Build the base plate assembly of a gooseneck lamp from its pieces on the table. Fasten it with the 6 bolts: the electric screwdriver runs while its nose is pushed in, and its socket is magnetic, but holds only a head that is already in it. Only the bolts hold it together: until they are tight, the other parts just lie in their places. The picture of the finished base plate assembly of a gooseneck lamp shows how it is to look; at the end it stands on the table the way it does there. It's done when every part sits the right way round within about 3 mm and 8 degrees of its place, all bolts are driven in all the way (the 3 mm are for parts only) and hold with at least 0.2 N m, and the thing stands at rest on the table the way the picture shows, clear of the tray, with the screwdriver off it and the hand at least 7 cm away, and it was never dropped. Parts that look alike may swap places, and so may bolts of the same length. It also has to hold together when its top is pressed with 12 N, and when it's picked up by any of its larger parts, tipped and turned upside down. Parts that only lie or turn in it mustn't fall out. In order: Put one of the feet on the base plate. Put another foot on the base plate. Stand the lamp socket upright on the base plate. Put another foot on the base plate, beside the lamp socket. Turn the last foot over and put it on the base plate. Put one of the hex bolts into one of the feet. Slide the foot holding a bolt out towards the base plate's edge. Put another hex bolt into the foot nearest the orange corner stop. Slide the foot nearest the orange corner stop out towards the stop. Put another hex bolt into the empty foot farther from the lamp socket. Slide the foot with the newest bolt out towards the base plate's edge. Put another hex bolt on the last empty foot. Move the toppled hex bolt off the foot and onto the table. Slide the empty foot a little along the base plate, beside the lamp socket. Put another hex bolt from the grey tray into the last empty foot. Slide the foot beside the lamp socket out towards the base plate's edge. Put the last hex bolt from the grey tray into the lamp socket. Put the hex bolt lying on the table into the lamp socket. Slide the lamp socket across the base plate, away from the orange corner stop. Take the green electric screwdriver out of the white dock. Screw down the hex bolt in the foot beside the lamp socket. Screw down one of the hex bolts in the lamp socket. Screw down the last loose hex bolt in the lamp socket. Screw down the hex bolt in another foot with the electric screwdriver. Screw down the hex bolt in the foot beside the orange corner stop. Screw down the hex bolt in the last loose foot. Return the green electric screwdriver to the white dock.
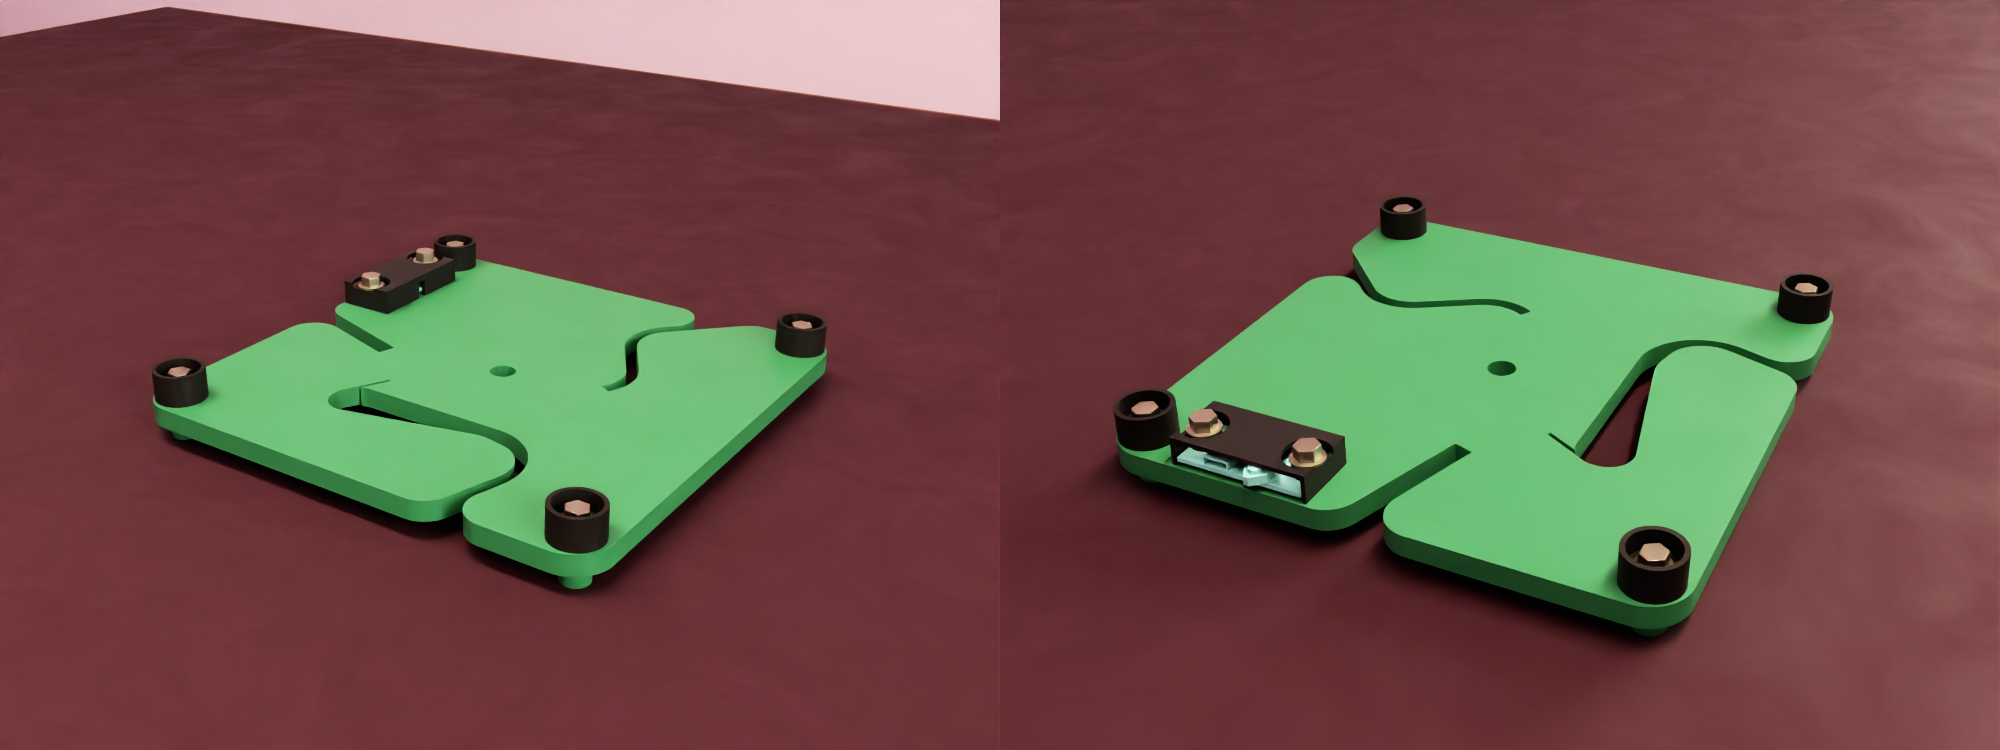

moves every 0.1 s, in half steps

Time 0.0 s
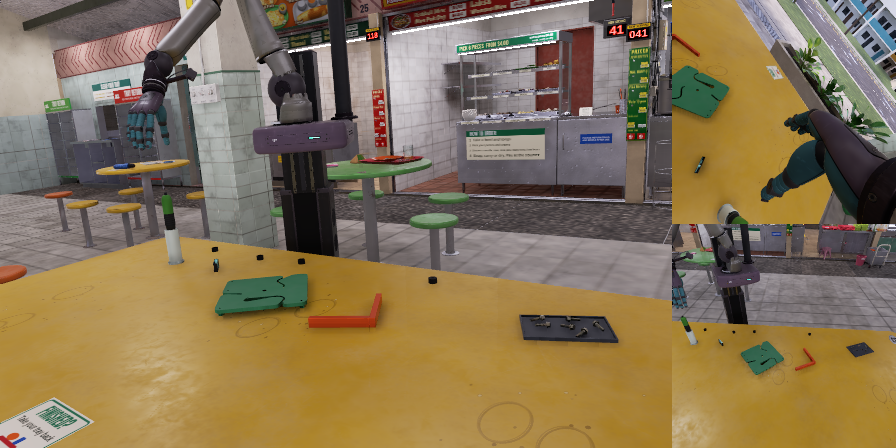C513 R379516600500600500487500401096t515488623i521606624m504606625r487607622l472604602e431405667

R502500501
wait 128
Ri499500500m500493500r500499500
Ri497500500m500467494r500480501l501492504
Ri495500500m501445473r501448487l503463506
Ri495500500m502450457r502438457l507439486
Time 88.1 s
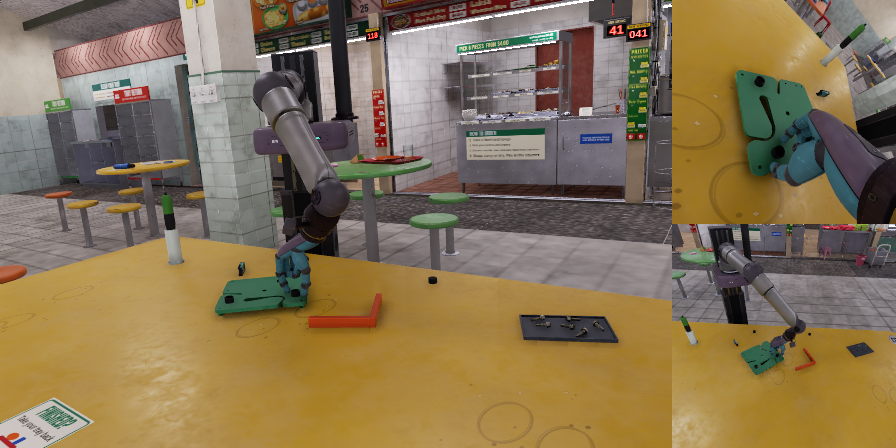C513 R467599529501600500421500561021t515522625i516572626m507543574r490540566l478539559e462492575

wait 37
R497486505
R494470508500502500500t500497500i500503500e497472501
R485466522500508500500t500487500i500513500
R475470536500516500500
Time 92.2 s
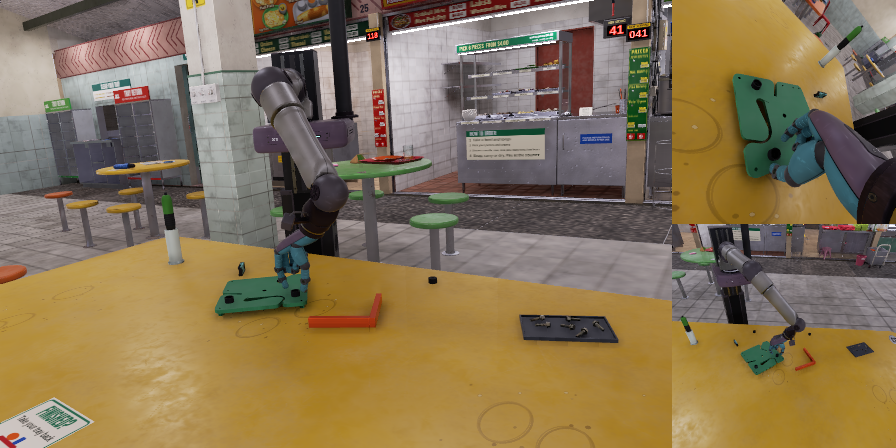C513 R467596530500600500422500562028t515517625i516577626m507543574r490540566l478539559e461488575

R461482561500524500500
R450488577501532498500
R443492592501536498500
R439496601501540498500
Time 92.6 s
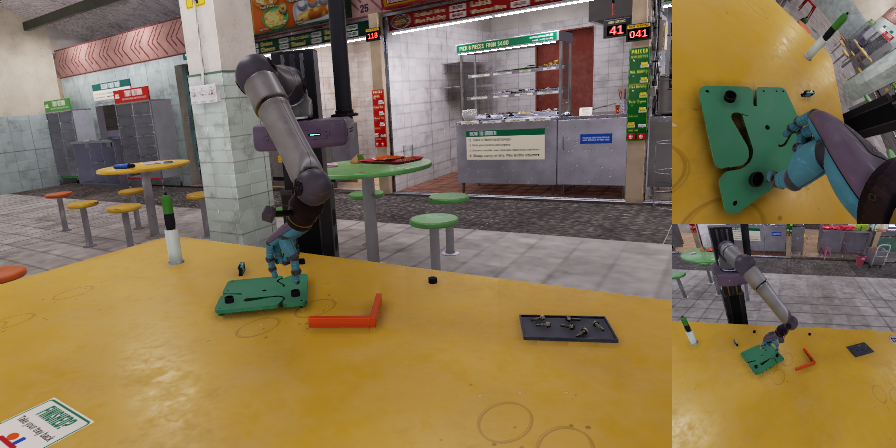C513 R460594540501600500432501574041t515509625i516585626m507543574r490540566l478539559e451480576

R435496606501542498500e422454522
R434496608501542498500
R433494609503542499500
R433494609503542499500
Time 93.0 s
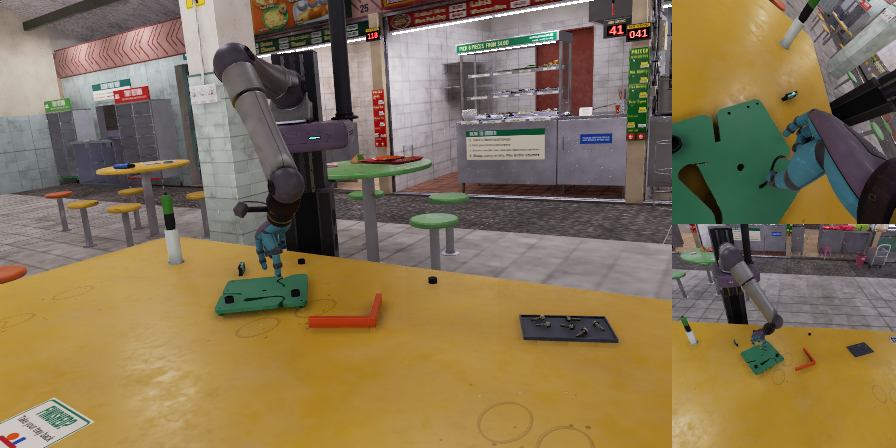C513 R450593557501600500451501587041t515508625i516585626m507543574r490540566l478539559e438472580

R430498607502542497500
R430502603502542497500
R430502600501542498500
R432500597501540498500
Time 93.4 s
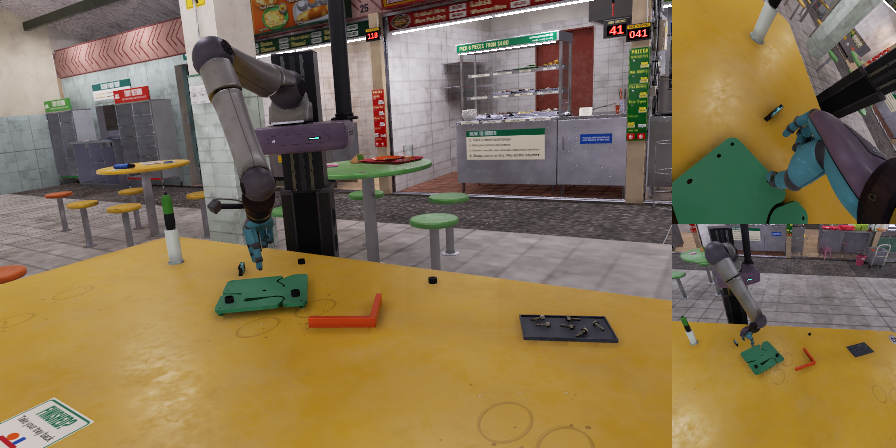C513 R439594573503600500472501596041t515508625i516585626m507543574r490540566l478539559e425467586

R440498592501538498500
R449496582501534498500
R461498565501526498500
R471498550500520500500
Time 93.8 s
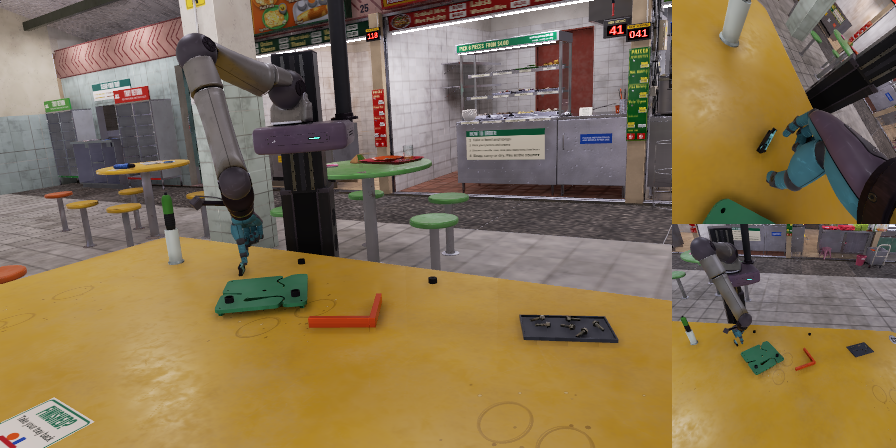C513 R430593586503600500491500600041t515508625i516585626m507543574r490540566l478539559e414464594

R481500531500512500500
R490500518
hold
hold
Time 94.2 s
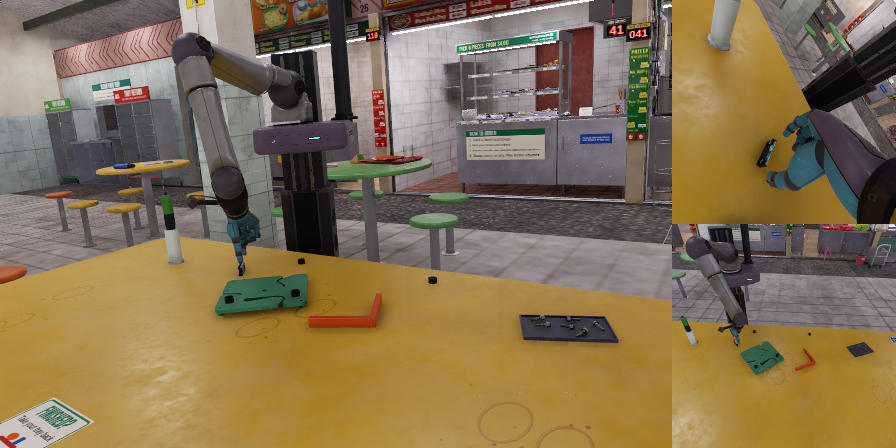C513 R427594590504600500497500600041t515508625i516585626m507543574r490540566l478539559e411463596

hold
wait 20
R499498502501500496500
R499500502500500490500
R496504502501500481500
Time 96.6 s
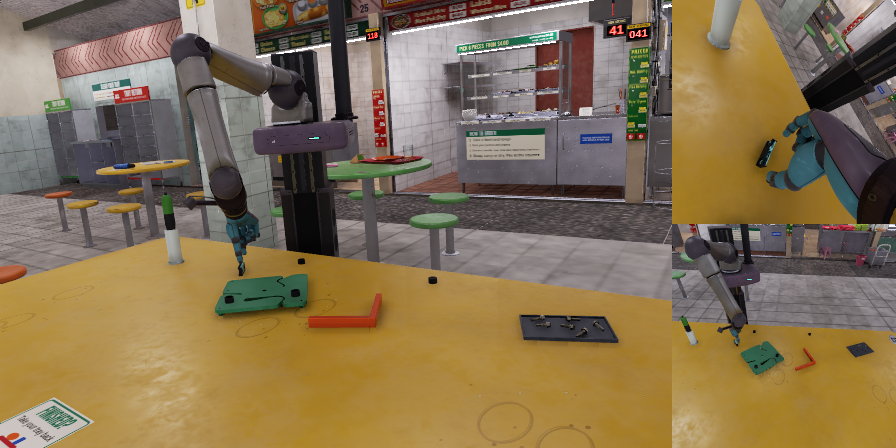C513 R427594590507600500497500600041t515508625i516585626m507543574r490540566l478539559e410463596

R493506503501500474500
R489510502502500465500
R486510503500502457500
R484512502501502452500
